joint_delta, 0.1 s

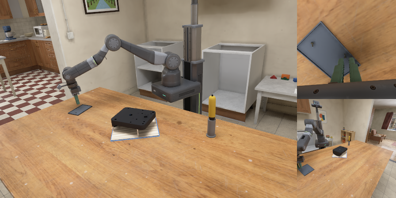R joints 15 73 38 -2 73 -12, 719 -255 48, -7 0 -100, -5 -100 0, 11. Torso joints 449. Base. Camera 958 1207 630, -45 -80 -40, -85 52 -8

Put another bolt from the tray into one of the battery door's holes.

R500498511501487528500
